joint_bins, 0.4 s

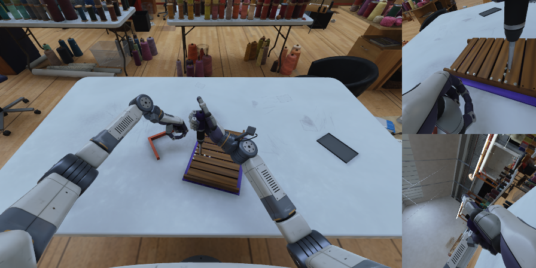R joints 14 12 -27 97 120 -33 -2, 512 53 268, -19 95 26, 97 14 19, 0, tips 67 95 78, 21 36 76, 5 35 74, -11 33 71, -29 45 71. L joints 50 22 -46 59 84 -73 -38, 606 96 55, -31 -17 -94, -49 87 0, 0, tips 18 -41 106, 20 -52 107, 7 -45 62, -10 -43 56, -22 -42 51. Torso joints 700. Base. Head 0 49. Camera 128 0 648, 65 0 -76, 0 -100 0

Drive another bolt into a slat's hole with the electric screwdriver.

123 122 118 136 118 140 129 0 128 128 128 128 128 128 128 128 128 128 128 128 128 128 128 128 128 128 128 128 128 128 0 128 128 128 128 128 128 128 128 128 128 128 128 128 128 128 128 128 128 128 128 128
